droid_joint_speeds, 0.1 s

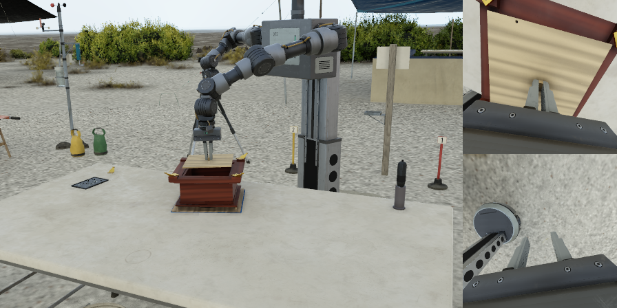R joints 81 106 -118 120 -56 -15 -87, 180 -581 238, 0 0 -100, 9 -100 0, 43. L joints 81 -8 -144 34 -49 35 -158, 654 130 191, -1 3 -100, 79 -61 -3, 7. Torso joints 930. Base. Camera 1634 1725 698, -55 -80 -26, -82 57 -2

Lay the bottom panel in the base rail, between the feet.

[-0.01, -0.04, -0.10, -0.06, 0.11, -0.01, -0.04, 0.60, -0.26, -0.15, -0.19, -0.48, 0.04, 0.20, -0.10, 1.00, 0.022, 0.000, 0.000, 0.00]
